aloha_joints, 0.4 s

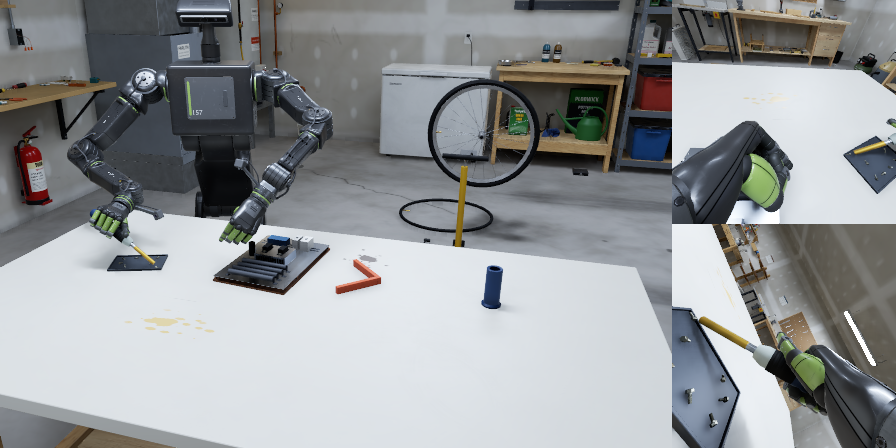R joints 36 39 -64 92 -35 -55 66, 610 -244 834, 63 -40 -66, 77 28 57, 0, tips 65 97 77, 21 31 75, 5 28 63, -11 28 59, -27 38 70. L joints 74 30 -95 58 119 -31 13, 638 95 857, -17 -61 -77, -98 15 10, 0, tips 21 -44 80, 17 -47 124, 6 -44 74, -10 -40 66, -22 -38 60. Torso joints 425. Base. Camera 2139 335 1476, -93 4 -36, 4 100 0
[1.297, 0.521, -1.663, 1.005, 2.073, -0.538, 0.225, 0.00, 0.021, -0.044, 0.080, 0.017, -0.047, 0.124, 0.006, -0.044, 0.074, -0.010, -0.040, 0.066, -0.022, -0.038, 0.060, 0.625, 0.687, -1.120, 1.607, -0.604, -0.957, 1.153, 0.00, 0.065, 0.097, 0.077, 0.021, 0.031, 0.075, 0.005, 0.028, 0.063, -0.011, 0.028, 0.059, -0.027, 0.038, 0.070, 0.425, 0.000, 0.000, 0.000]

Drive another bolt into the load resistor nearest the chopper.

[1.298, 0.522, -1.664, 1.006, 2.073, -0.539, 0.228, 0.00, 0.022, -0.044, 0.080, 0.017, -0.047, 0.124, 0.006, -0.043, 0.075, -0.010, -0.040, 0.065, -0.022, -0.038, 0.060, 0.550, 0.697, -1.087, 1.544, -0.764, -0.868, 1.442, 0.01, 0.064, 0.096, 0.080, 0.021, 0.031, 0.070, 0.005, 0.031, 0.059, -0.011, 0.030, 0.055, -0.027, 0.039, 0.068, 0.424, 0.000, 0.000, 0.000]
